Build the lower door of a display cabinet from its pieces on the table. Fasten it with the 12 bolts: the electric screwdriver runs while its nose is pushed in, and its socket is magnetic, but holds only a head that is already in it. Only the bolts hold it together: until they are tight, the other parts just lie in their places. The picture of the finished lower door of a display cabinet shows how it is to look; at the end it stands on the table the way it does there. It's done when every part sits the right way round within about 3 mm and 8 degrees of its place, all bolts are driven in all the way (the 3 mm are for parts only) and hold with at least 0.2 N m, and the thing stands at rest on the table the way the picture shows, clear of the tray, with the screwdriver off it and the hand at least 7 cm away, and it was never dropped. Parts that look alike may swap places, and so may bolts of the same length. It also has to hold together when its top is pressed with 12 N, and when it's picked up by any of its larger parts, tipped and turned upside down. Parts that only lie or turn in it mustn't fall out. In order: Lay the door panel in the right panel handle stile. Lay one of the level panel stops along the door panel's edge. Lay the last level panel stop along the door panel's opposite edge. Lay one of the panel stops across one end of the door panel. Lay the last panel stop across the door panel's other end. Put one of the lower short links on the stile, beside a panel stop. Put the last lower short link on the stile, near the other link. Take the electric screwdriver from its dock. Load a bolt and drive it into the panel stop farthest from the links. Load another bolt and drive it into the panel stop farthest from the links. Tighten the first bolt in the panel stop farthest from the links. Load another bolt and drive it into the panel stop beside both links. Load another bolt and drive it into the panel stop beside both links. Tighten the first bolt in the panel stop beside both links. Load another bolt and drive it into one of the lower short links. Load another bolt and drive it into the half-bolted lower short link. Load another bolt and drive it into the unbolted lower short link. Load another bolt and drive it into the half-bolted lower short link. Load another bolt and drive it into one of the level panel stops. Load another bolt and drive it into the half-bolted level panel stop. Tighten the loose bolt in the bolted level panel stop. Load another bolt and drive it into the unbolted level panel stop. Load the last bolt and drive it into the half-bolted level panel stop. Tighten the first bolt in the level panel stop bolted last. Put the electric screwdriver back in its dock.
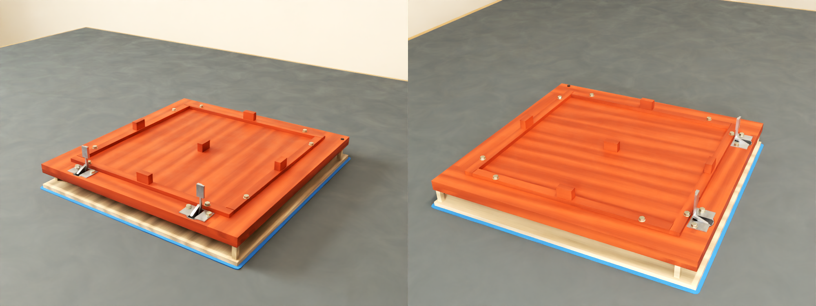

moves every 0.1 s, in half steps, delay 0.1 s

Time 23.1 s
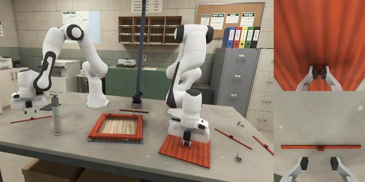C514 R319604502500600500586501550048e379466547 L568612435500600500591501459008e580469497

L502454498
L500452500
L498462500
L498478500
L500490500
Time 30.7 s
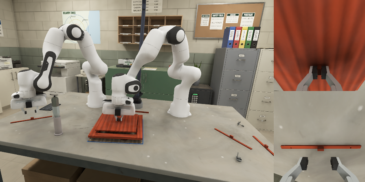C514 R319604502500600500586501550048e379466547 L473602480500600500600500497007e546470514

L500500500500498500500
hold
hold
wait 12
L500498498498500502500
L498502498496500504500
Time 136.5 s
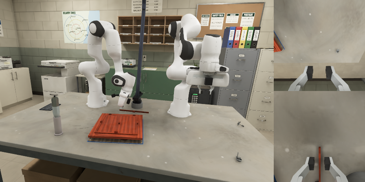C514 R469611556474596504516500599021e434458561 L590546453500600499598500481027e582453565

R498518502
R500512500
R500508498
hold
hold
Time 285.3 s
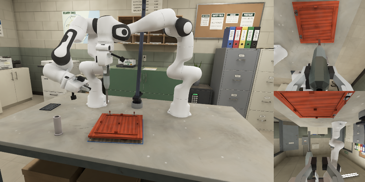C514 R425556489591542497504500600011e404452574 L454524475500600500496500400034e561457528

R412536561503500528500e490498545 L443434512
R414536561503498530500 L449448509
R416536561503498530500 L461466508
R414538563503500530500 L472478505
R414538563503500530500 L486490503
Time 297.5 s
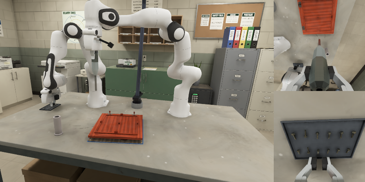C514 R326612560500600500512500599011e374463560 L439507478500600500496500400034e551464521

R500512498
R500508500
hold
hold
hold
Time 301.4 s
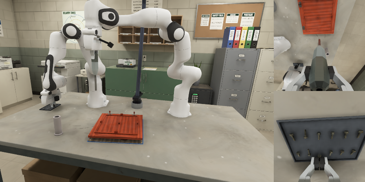C514 R327612558501600500515500599002e373464560 L439507478500600500496500400034e550464521

R522460458498532484500
R532458442500544478500
R539460432501550474500
R543462427505554471500
R547464427507556469500
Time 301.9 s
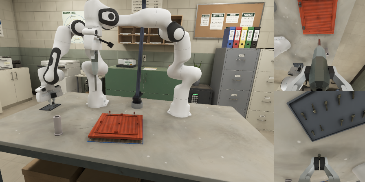C514 R334602545518598497549493587002e386457564 L439507478500600500496500400034e550464521

R551466429509554469500
R557468430511554467500
R560470432513554467500
R562472432515552466500
R564474433519550466500
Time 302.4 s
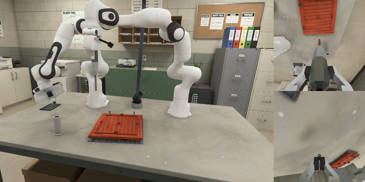C514 R349594526543590493580466550002e391455567 L439507478500600500496500400034e550464521

R564474435521548466500
R566474437525548465500
R568476439527546465500
R570478441529544465500
R573476443531542465500
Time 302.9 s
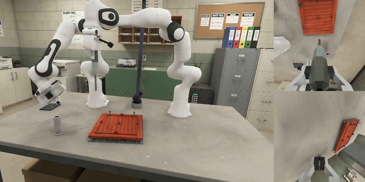C514 R367587510564576489577436502002e393455564 L439507478500600500496500400034e550464521

R575476442532540463500
R573478444534538462500
R573478448536536462500
R578476452538534462500
R580476454540532462500
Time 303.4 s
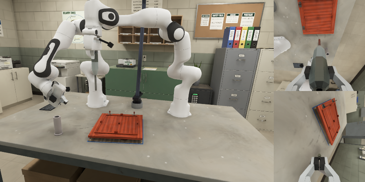C514 R386581496581556485545423455002e394457558 L439507478500600500496500400034e550464521

R582476454542530462500
R582474458542526462500
R583474462544522461500
R581472466546520461500
R583474468546518461500
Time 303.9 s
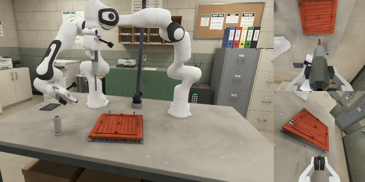C514 R408574486593533483506442419002e396458553 L439507478500600500496500400034e550464521

R584472472546516461500
R584470476548512461500
R580468480545510463500
R577468482541508466500
R563470486531506473500
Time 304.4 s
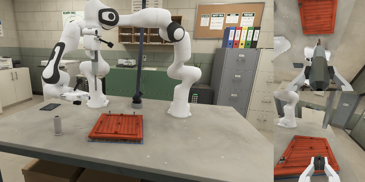C514 R430566480598509482483485403002e400459549 L439507478500600500496500400034e550464521

R549474489520504482500
R531480493509502491500
R518486496
R506494497
R502498498
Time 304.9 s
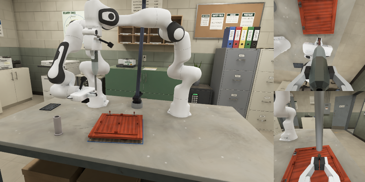C514 R440561478598500480480500402002e403459550 L439507478500600500496500400034e550464521

hold
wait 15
R500496500500500500509
R500488502
R500484502
R500486500500500500509
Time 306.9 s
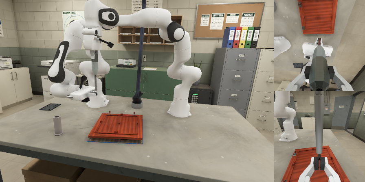C514 R440559478598500480480500402002e403458551 L439507478500600500496500400034e550464521

R500490500
R500492500
R500494500
R500494500
hold
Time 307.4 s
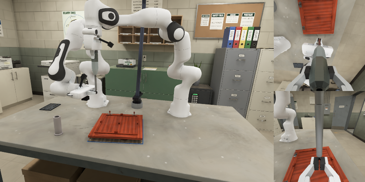C514 R440557478598500480480500402003e403457553 L439507478500600500496500400034e550464521

R500494500500500500509
hold
hold
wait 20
L500502500500510500500
L500502500500534500500
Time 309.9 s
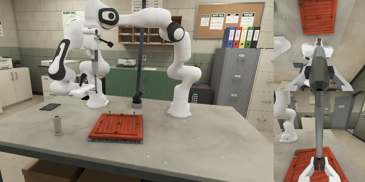C514 R440556478598500480480500402003e403457554 L439506478500600500496500400034e550464521

L500502500500558500500
L500502498500574500500
L502502498500554500500
L502502498500488500500
L500500500498428500500
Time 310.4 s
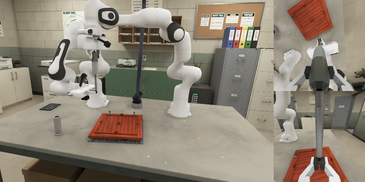C514 R440556478598501480480500402002e403457554 L439507478500600501452501413034e551464520

L500500500498400500500
L500500500500396500500
L500498500500404500500
L500500500500438498500
L500498500500502498500
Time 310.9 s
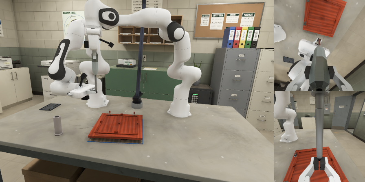C514 R440556478598500480480500402003e403457554 L439507478500600500531500405034e550464522

L500500500500552500500
L500500500500568500500
L500498500500556500500
L500498500500530500500
hold
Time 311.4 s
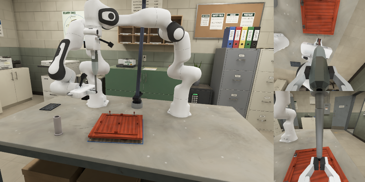C514 R440556478598500480480500402003e403457554 L439507478500600500500500400034e550464521

hold
hold
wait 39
R500500500500500500514
R500500500500500500508
hold
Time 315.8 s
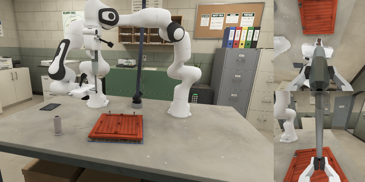C514 R440556478598500480480500402008e403457554 L439507478500600500496500400034e550464521

hold
R498500500
R494502503
R484506506500500502500
R467512511501500506500 L500496500
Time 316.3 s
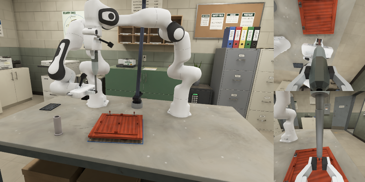C514 R439556478598500480480500402010e403457554 L439507478500600500496500400034e550464521

R450518519501500510500 L504494500
R435524531502500518500 L512492495
R424532540503500526500 L525492485
R412534547501500532500 L544500476
R411536555503498534500 L561510466
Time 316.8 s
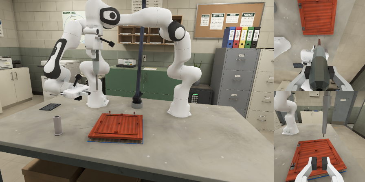C514 R425562484597513480480498402010e400456558 L442506477500600500496500400034e552463522

R409536557504498536500 L574524458
R409538557504498536500 L580536456
R409536555504496538500 L582544456500498500500
R411538557504496538500 L580548458
R411538559504496538500 L578552456
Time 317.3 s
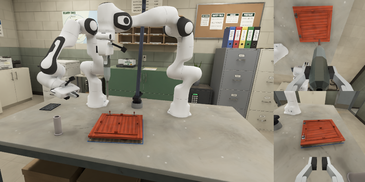C514 R401571499589543482482495402010e398453568 L460514466500600500496500400034e563457528

R412538561506498538500 L574556458
R411536559506498538500 L574558460
R409538559506496538500 L571562463
R410538561504496538500 L568568461
R412540561504496538500 L563570464500498500500
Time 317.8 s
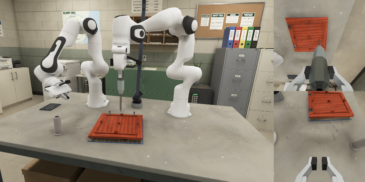C514 R377581515570569486487493401010e397453574 L480530455499600500497500400034e570454533

R414540561506496538500 L555570468
R414540561508496537500 L544564478
R414540561508496537500 L531554485
R412542563506496538500 L517540490
R414542561506496538500 L506526497
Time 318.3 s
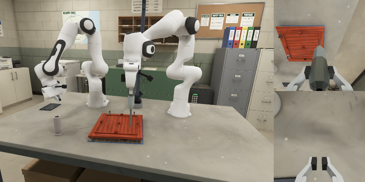C514 R354591531545589491492493401010e394453575 L494548448499600500498500400034e571454530

R414542561506496538500 L502512500
R413542559508496537500 L500502500
R415542559508496535500
R423540552507496533500
R436536543507498527500e458530446
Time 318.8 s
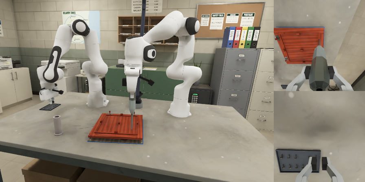C514 R331602547516599496498497400010e386457566 L495552447499600500498500400034e570455528

R457528528504498520500
R474518517503498514500
R489508507503500508500
L500498500
hold
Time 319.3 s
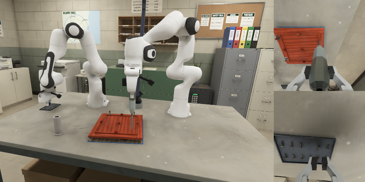C514 R321608554500600500500500400010e378462558 L494552447499600500498500400034e570455528

hold
hold
hold
hold
hold
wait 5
